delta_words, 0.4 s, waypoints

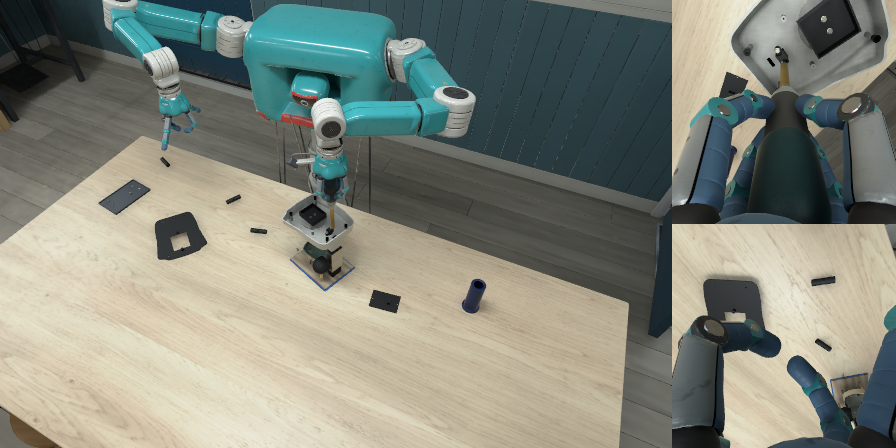R -462 779 1088, 0 100 0, 96 0 -30, 12, tips 0 -12 111, 96 0 109, 0 13 112, -95 0 109. L -21 757 800, 1 100 2, -80 0 60, 22, tips 0 20 122, 17 0 122, 0 -16 123, -18 0 123. Base. Camera 1079, -1 74 67, 100 1 0

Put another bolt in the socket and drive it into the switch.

R right 0 open 1t500500500i500500500m500500500r499500499 L left 1 up 3 away 2 tipaway 0 close 15t502477486i469501479m509533475r528501482 B500500500
